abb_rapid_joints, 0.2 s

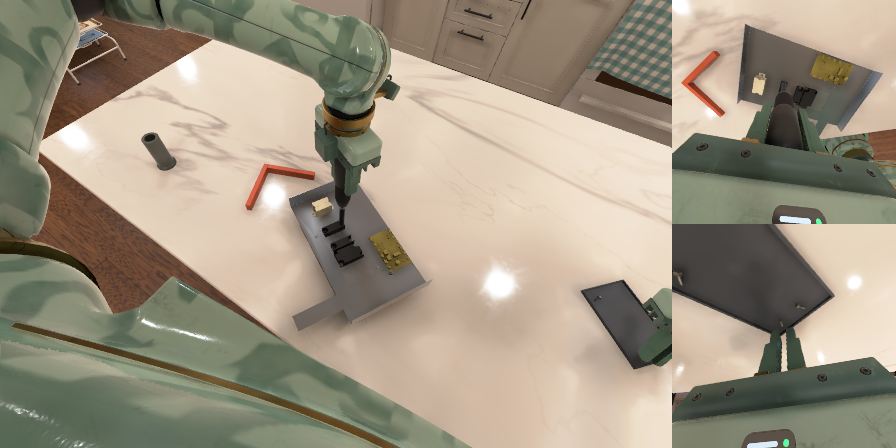R joints 49 30 -30 52 95 -141 -129, 464 -405 29, -42 -4 -91, 10 -99 0, 9. L joints 106 41 -113 112 116 -87 63, 439 183 192, 0 2 -100, -53 -85 -1, 34. Torso joints 338. Base. Head 28 58. Camera 127 32 599, 47 25 -85, 47 -88 0
T_ROB_R: MoveAbsJ [48.7,30.3,-30.3,51.8,95.0,-141.4,-129.1], vmax, fine, tool0;
T_ROB_R: g_MoveTo 8.6;
T_ROB_L: MoveAbsJ [106.5,40.8,-112.7,111.9,116.1,-87.0,63.1], vmax, fine, tool0;
T_ROB_L: g_MoveTo 34.2;
Set_torso [337.5];
Set_base [0.0,0.0,0.0];
Set_head [28.1,57.9];

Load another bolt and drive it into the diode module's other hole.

T_ROB_R: g_MoveTo 9.3;
T_ROB_L: MoveAbsJ [106.4,40.8,-112.7,111.7,116.0,-87.0,63.0], vmax, fine, tool0;
T_ROB_L: g_MoveTo 24.6;
Set_head [28.0,57.9];
